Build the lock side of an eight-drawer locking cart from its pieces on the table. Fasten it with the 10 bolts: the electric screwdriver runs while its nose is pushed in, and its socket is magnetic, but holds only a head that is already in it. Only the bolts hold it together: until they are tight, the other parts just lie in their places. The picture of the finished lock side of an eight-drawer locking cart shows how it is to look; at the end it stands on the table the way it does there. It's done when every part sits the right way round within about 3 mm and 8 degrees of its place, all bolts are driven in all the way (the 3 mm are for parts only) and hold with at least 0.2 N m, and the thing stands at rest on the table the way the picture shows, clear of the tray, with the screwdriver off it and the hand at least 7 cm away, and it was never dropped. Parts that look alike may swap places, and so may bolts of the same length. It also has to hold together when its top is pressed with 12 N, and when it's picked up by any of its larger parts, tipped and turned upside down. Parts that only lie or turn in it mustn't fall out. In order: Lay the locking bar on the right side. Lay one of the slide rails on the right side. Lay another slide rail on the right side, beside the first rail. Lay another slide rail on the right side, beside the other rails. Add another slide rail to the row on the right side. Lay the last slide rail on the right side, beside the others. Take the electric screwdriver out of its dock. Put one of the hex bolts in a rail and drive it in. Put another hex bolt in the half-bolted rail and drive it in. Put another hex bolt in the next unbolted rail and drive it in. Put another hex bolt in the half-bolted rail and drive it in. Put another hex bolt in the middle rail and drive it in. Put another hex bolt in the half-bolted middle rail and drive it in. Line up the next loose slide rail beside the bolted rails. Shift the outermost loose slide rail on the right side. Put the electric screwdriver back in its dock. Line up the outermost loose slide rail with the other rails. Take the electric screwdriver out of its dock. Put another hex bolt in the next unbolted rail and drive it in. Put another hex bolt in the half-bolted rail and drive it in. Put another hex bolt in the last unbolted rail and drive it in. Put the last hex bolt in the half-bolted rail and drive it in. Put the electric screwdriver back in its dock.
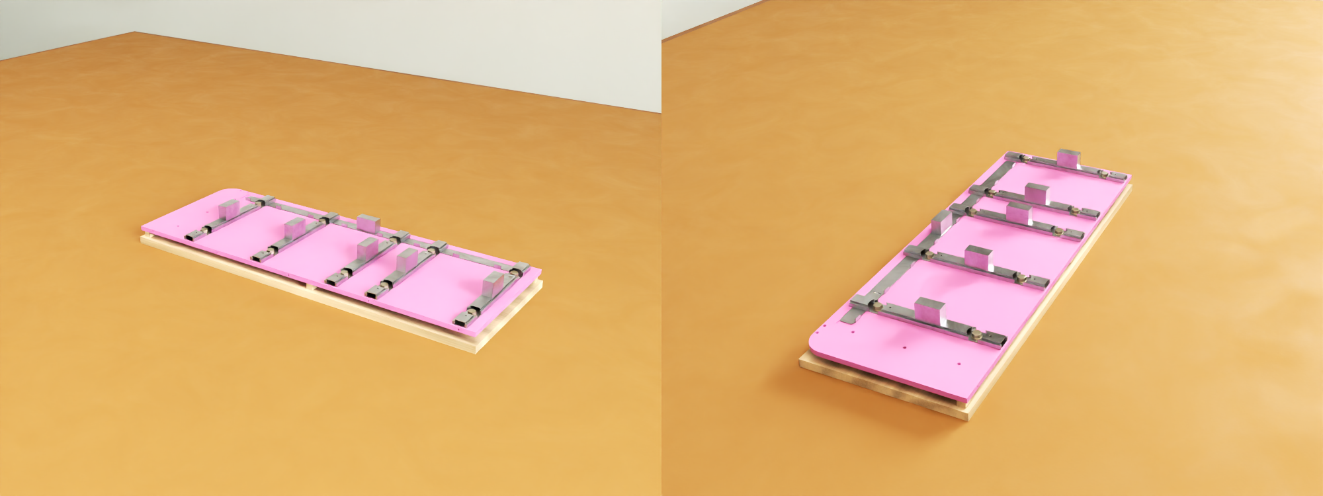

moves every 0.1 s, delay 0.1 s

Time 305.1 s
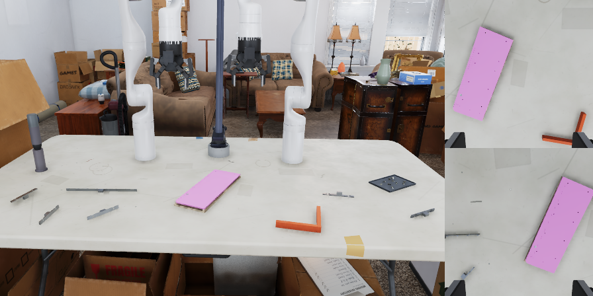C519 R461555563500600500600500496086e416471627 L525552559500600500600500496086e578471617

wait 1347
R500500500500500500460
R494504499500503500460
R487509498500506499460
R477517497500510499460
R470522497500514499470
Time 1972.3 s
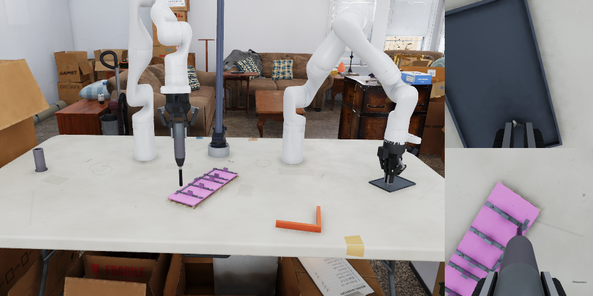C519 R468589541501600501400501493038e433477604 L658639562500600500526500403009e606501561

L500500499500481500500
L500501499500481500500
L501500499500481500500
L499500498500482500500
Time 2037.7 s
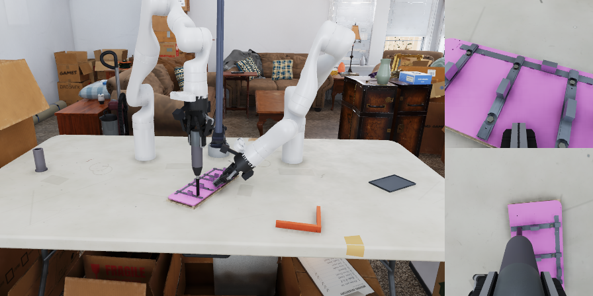C519 R483592531500600500419500558038e447484595 L499638552427567513518501598000e590514545

R502491503
hold
hold
hold
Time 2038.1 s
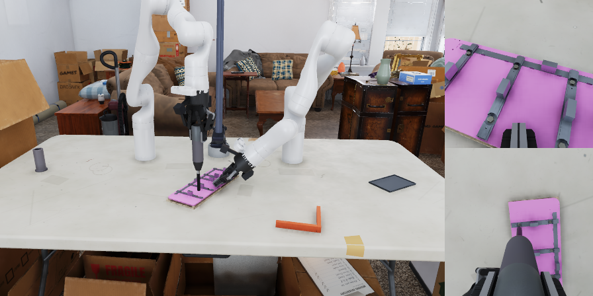C519 R484589532500600500419500558038e446483596 L499638552427567513518501598000e590514545

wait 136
R500498500 L501504500500500499509
R500488499 L501502500
R499475499 L501498500
R492464502500499500500 L505490501
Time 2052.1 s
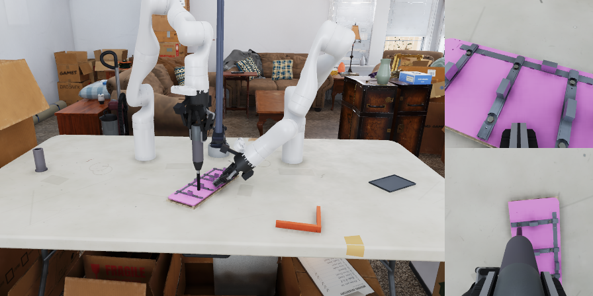C519 R484588531500600501419500558038e446483596 L499638551427567512518501598006e590513546

R484462506500498500500 L510480498500500500535
R473470510500497500500 L523475495
R464481513500496500500 L534474495
R456494518501496500500 L543477493
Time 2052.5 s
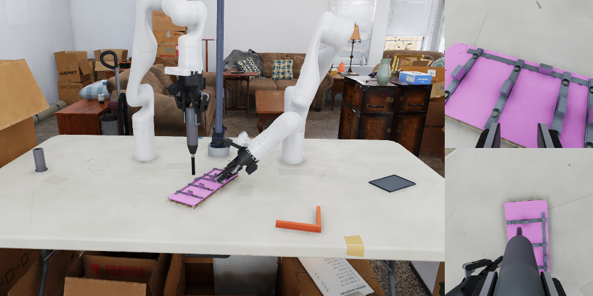C519 R478573533501600500417501556038e440479602 L503631551427568513518501598042e591505552

R456496519500497500500 L545481494
R457498519500497500500 L548484495
R457499519500497500500 L549485495
R455499518500497501500 L550486496
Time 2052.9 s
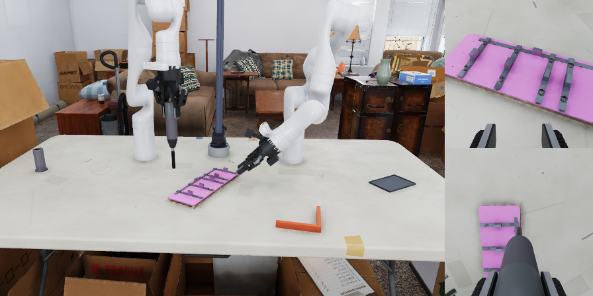C519 R457572542501600500414501551038e427473614 L525622548427568512517501598041e601495566

R455497517500496501500 L549487497e514490517
R455496518501496500500 L549487498
R455496518500497500500 L549488497
R456496519500497500500 L550489496
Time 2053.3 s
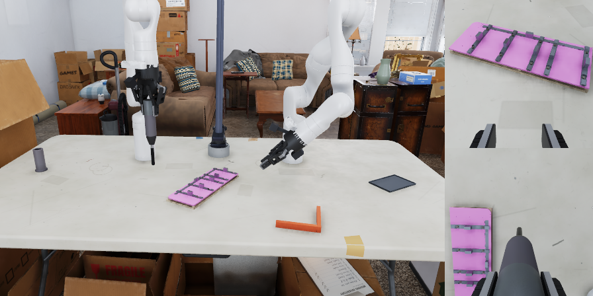C519 R438572549501600501411501546038e419471625 L546616547428568512517501598041e608491573

R457496520500496501500 L549489497
R456496518500497501500 L549489497
R456497517500497500500 L549488496
R456497516501497500500 L549488496
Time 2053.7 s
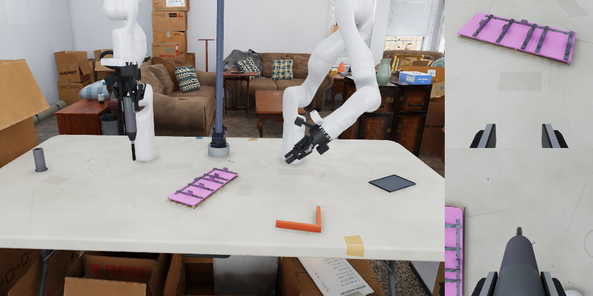C519 R422571556501600500409501542038e416470632 L564612546428568512517501598041e613491577

R457497516501496500500 L549488497e513503504
R457497517500496501500 L541490498
R456497519500497501500 L531492499
R456497519500497500500 L518496500
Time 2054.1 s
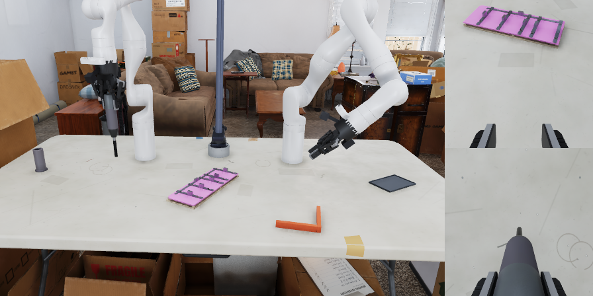C519 R404570563501600501407501537038e414470638 L583606545428568512517501598041e619491580

R456498519500497500500
R455498518500497501500
R455497518500497501500
R456497518500496500500
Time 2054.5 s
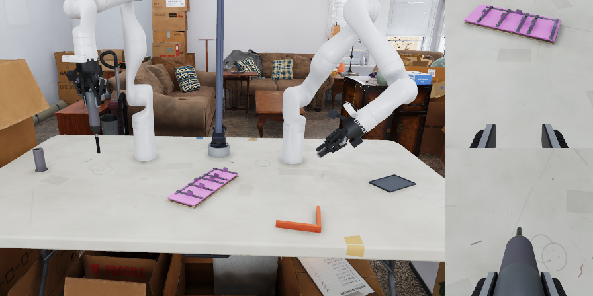C519 R382570572501600501405501532038e414470641 L588605545428568513518501598041e620492580

R456498517500496500500
R456499517501497501500
R456498518500497501500
R456498519500497501500
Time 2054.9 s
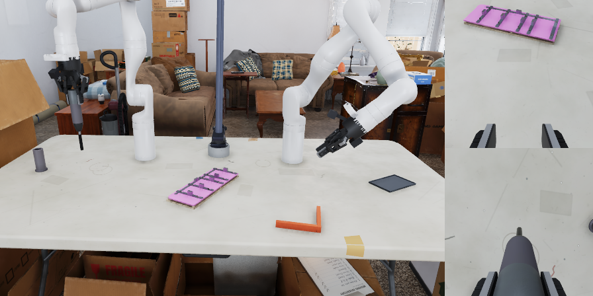C519 R364569579501600501404501527038e414470635 L588605545428568513518501598041e620492580

R456496518500497501500
R456496518500497500500
R455496519500496500500
R454498519500496500500
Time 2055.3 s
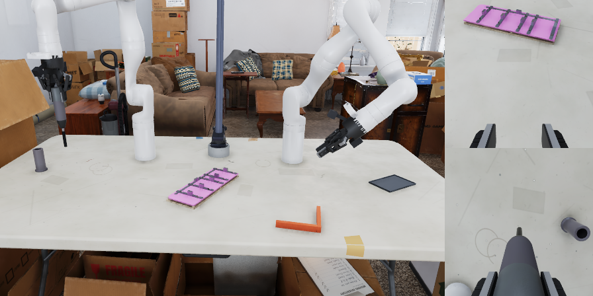C519 R345568587501600500402501522038e410471623 L588606545428568513518501598041e620492580

R455500518500497501500e479508465
R455501517501497501500
R456502515500497501500
R461502514500498501500
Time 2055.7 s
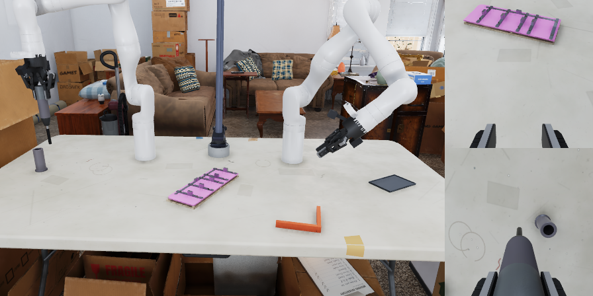C519 R329569593501600501402501517038e403474612 L588605545428568513518501598041e620492580

R469502513500499500500
R481501507
R492500503
hold
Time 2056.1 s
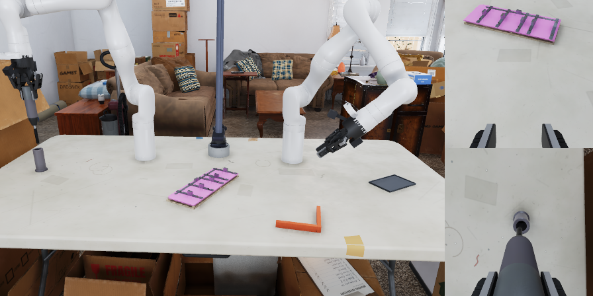C519 R315570598502600500401502515038e391478605 L588605545428568513518501598041e620492580

R501498500500500501500 L501500500
hold
hold
hold
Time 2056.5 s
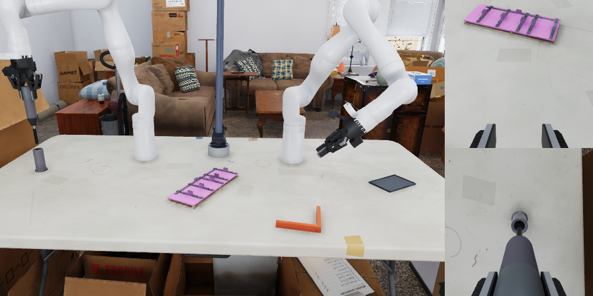C519 R315570598501600501401501515038e392478605 L588605545428568513518501598041e620492580

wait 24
R500501499
R500506499
R500513499
R500519499
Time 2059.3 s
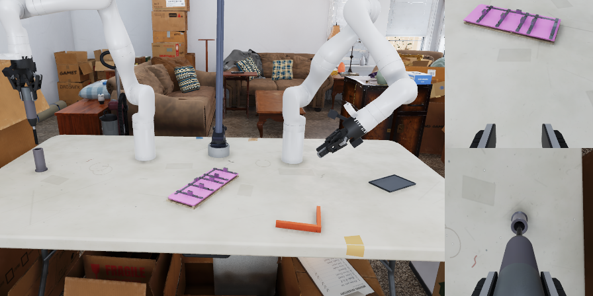C519 R315571598501600500401501515038e392478605 L588605545428568513518501598041e621492580

R500522499
R500523499
R500523500
R500523501
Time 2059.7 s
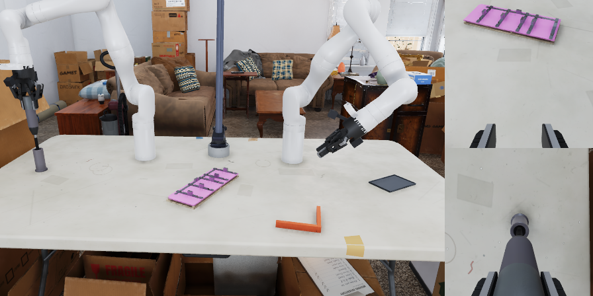C519 R315582598501600501401501515038e389480602 L588605545428568513518501598041e621492580

R499523501
R499523500
R500520500
R500514500
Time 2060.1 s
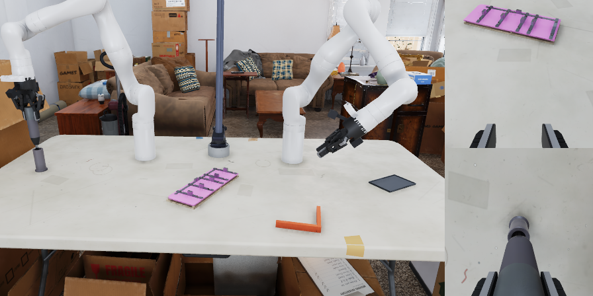C519 R315593598501600501401501515038e386481600 L588606545428568513518501598041e621492580

R500510500
R501509500
R501506500
hold
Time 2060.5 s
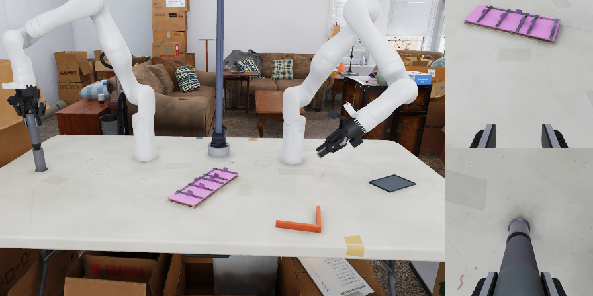C519 R315597598501600501401501515038e384482599 L588606545428568513518501598041e621492580

hold
hold
hold
R499501499500500500520
hold
